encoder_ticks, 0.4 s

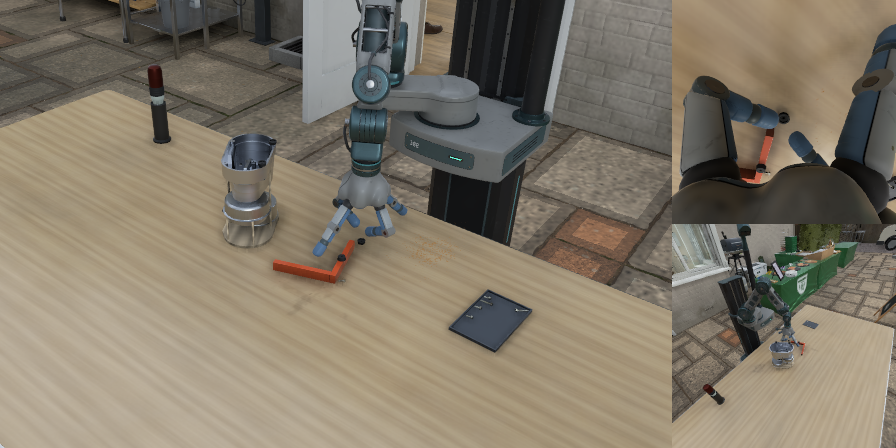R joints 56 -85 33 122 0 25 -49, 436 24 15, 0 0 -100, 19 98 0, 24, tips 0 -22 127, 124 0 138, 0 21 128, -124 0 138. Torso joints 570. Base. Camera 1530 742 888, -68 -49 -54, -60 80 3
2681,1078,2427,3437,2047,2328,1489,24,0,-22,127,124,0,138,0,21,128,-124,0,138,570,0,0,2048

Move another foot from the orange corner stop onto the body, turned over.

2671,1090,2448,3421,2047,2325,1496,24,0,-21,127,123,0,139,0,22,128,-123,0,139,570,0,0,2048
